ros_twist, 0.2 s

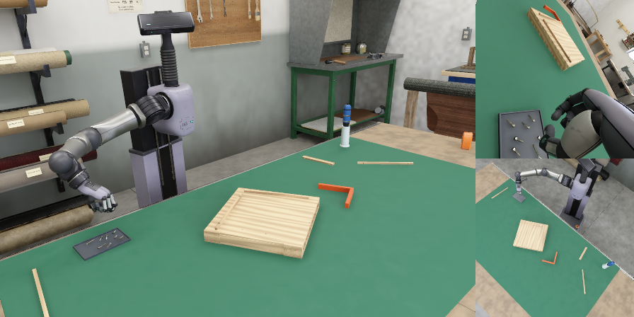R 314 -597 92, 0 0 -100, 89 46 1, 3, tips 14 28 91, 15 51 92, 5 37 62, -8 34 56. Base. Camera 1268 -1153 654, -57 74 -37, 80 59 -4

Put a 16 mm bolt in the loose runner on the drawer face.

twist: {linear: {x: 0.005, y: 0.014, z: 0.008}, angular: {x: -0.01, y: 0.00, z: 0.00}}
gripper: {position: 0.003}
thumb: {thumb_x: 0.000, thumb_y: 0.000, thumb_z: 0.000}
index: {index_x: 0.000, index_y: 0.000, index_z: 0.000}
middle: {middle_x: 0.000, middle_y: 0.000, middle_z: 0.000}
ring: {ring_x: 0.000, ring_y: 0.000, ring_z: 0.000}
cmd_vel: {linear: {x: 0.003, y: 0.008}, angular: {z: 0.00}}
